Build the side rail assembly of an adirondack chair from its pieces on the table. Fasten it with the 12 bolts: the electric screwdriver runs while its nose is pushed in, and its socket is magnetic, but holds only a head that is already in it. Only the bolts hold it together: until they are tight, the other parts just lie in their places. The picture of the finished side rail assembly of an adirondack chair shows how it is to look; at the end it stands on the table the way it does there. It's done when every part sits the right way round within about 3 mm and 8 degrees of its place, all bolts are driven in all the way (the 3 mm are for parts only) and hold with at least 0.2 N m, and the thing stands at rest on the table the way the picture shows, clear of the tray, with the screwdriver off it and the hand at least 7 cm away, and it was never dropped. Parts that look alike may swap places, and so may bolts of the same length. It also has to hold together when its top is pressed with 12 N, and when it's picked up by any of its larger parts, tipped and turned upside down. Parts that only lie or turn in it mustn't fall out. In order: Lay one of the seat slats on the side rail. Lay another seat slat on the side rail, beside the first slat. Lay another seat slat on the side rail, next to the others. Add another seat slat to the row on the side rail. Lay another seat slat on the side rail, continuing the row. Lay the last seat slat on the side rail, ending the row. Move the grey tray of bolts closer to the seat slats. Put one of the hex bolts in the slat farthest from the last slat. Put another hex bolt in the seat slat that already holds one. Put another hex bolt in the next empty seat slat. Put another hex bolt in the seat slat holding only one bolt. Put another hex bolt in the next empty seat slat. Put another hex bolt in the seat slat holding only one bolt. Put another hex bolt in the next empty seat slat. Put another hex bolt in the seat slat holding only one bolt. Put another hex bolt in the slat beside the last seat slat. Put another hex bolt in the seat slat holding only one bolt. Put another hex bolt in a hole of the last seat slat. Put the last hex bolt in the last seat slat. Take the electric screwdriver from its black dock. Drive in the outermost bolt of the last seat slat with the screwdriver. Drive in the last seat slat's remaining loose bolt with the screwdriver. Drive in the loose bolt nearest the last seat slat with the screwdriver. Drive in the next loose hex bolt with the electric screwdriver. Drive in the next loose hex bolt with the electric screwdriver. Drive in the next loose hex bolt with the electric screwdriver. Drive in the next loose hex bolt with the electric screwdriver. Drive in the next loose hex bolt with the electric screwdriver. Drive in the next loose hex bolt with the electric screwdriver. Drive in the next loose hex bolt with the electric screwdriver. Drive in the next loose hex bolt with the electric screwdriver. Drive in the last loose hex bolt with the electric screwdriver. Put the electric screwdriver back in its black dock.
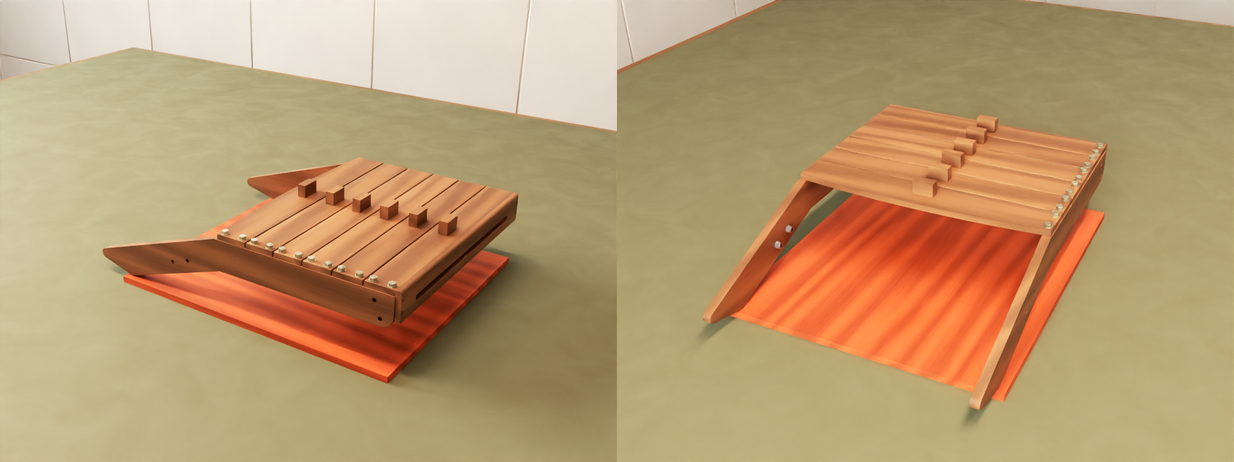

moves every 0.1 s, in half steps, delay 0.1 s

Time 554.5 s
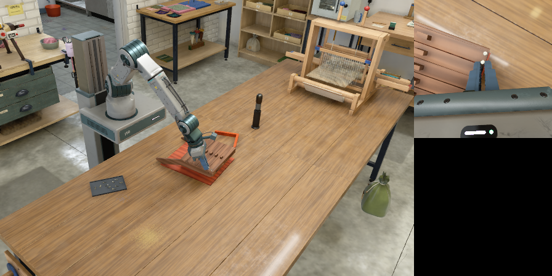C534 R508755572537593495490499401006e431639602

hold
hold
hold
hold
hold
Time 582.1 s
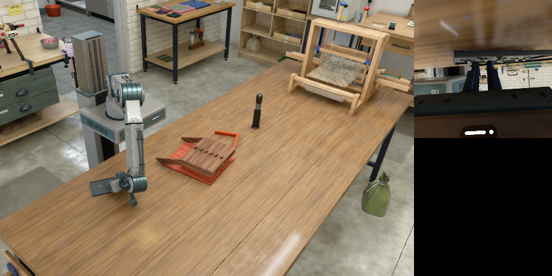C534 R404773565442550564426500433012e429673580

R500504500
R500502500500502500488
hold
R500502500500500500500
hold
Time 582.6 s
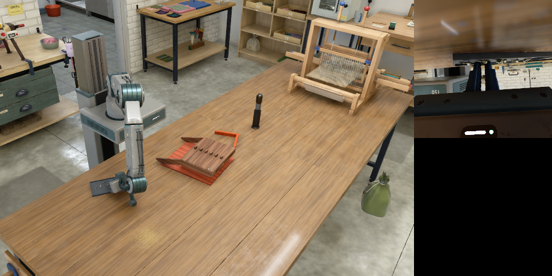C534 R404773565443550565425500434006e428673579

hold
hold
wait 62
R504494500496500498500
R512480501491498491500
R532468503485498486500
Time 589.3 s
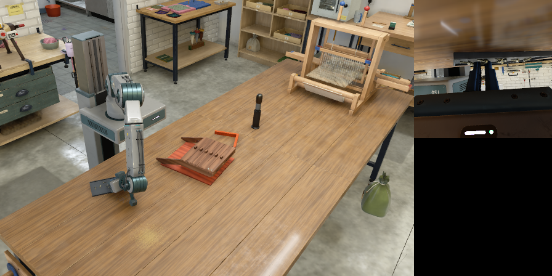C534 R405772565443553563425500433006e428670581

R554462505482498482500
R578462506480498480500e504426539
R594460509476496478500
R600464510474496477500
R603472510472498475500
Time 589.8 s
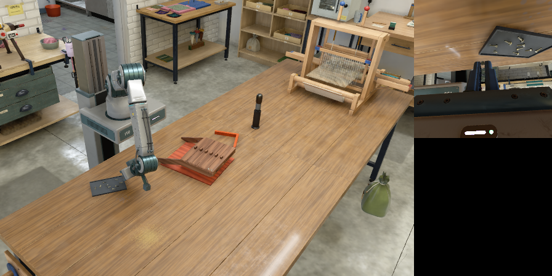C534 R424762567453573549428500431006e430652591

R603484510473498473500
R602494508473496471500
R600498508473496471500
R598498508473496471500
R598494508473496471500
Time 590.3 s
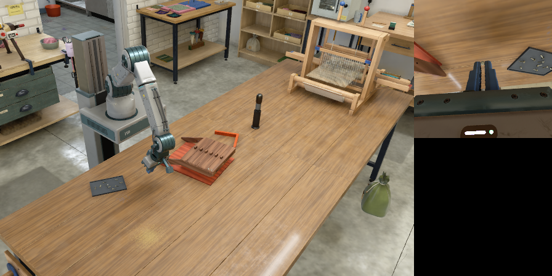C534 R449760570471591529430500429006e433641602

R600490508473496471500
R600484506473496471500
R600480506473496471500
R602478506473496471500
R600478508475496471500
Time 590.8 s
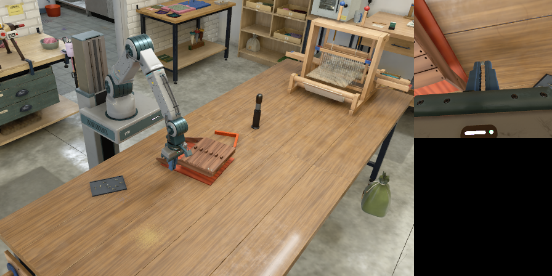C534 R472756572492599507432500427006e435634610

R600478508475496471500
R596478508475498471500
R590480507477498474500
R580482506478496476500
R566492505482496480500
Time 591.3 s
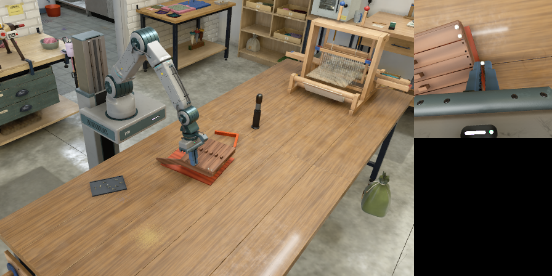C534 R496751574516598486434500425006e439630619

R554502505486498482500
R536512504491500489500
R516520500
R504518498
hold
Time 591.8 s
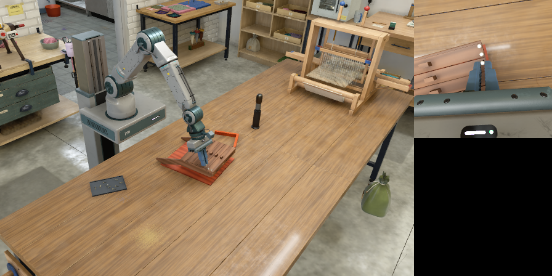C534 R506753575526594478435500424006e445632622

hold
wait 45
R502502500
R502506498
R502508498
R500506500
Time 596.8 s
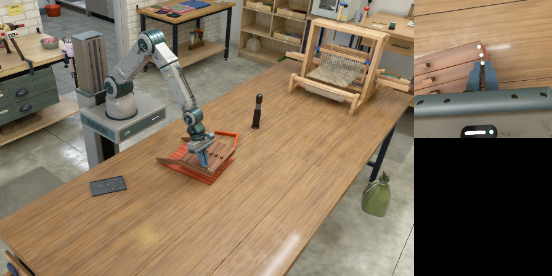C534 R506754574526594478435500424006e446632622

R500504500
hold
R500502500
hold
hold
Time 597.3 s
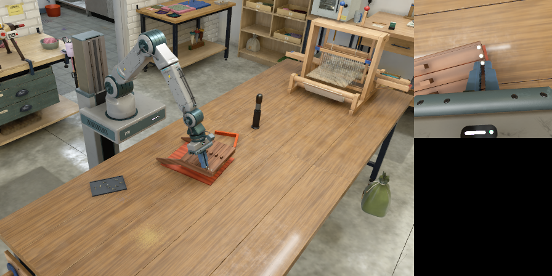C534 R506755574526594478435500424006e446633621

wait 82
R500502500500500500514
R500502500500500500505
hold
R498494500
R496488502
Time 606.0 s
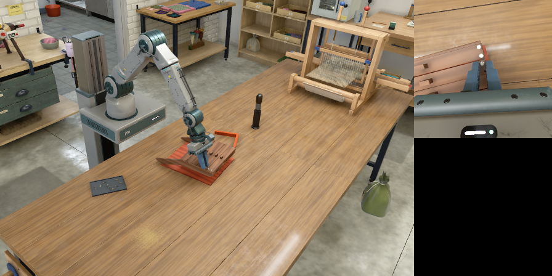C534 R506755574526594478435500424011e446633621

R490482503504498504500
R481482506509496509500
R462488502515494516504
R442496498518494522500
R424502494519492526500
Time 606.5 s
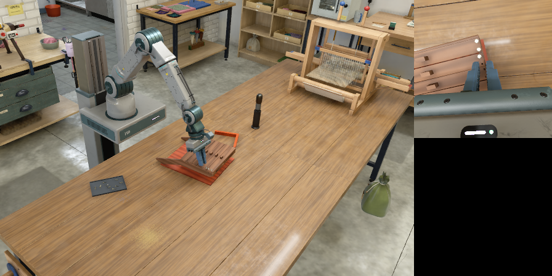C534 R502752575521596484437500422013e442631620

R414506493521490528497
R406508493523490530500
R406508493523492530500
R410506493523492532500
R412504493521490532500e489518471
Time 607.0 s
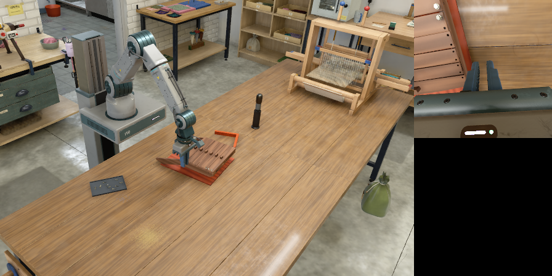C534 R478753573494600504443500418012e436633612

R412502491521490532500
R412500491521492532500
R414498491521492534500
R414498491519490534500
R414502491519490534500
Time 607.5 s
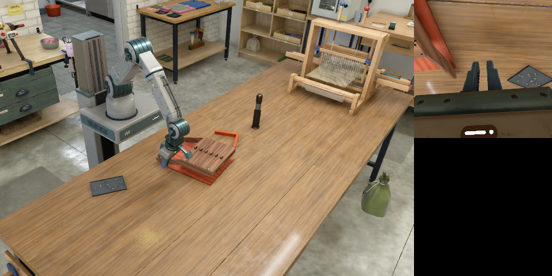C534 R459754571469593519449501414012e435637606

R414506491517490534500
R417514490517490534500
R417518490517490534500
R419522490517492534500
R421524490515492536500
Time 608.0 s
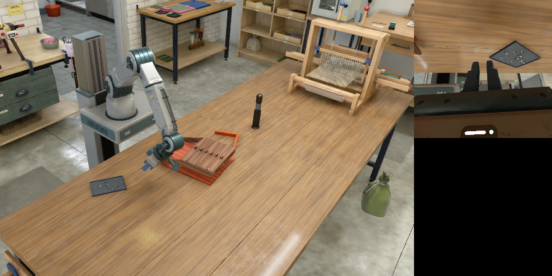C534 R438756568442576528457501410012e438645600

R427526491513492533500
R431528491511492529500
R440528494510492523500
R450530497508494519500
R466530501
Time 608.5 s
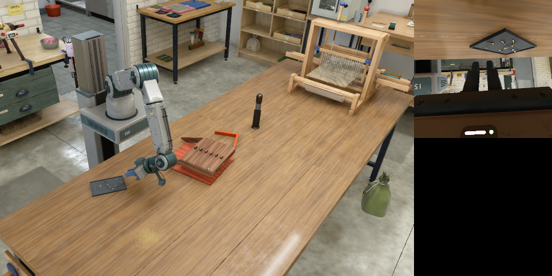C534 R420763566423555531463500407012e442658593

R480530502502498504500
R490520501
hold
hold
hold
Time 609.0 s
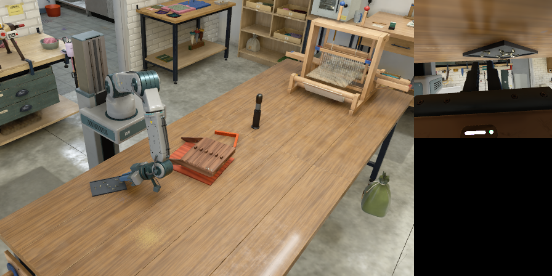C534 R415769566419550531464501407012e443664590

hold
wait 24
R496502504
R485508507
R475512510498502502500
R471514511
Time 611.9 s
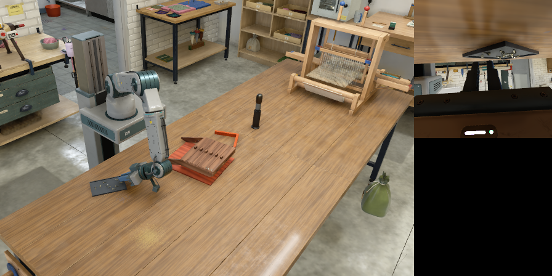C534 R412770567419550531464500407012e443664590

R473514511
R477514510
R483512508
R492508503
R496504502
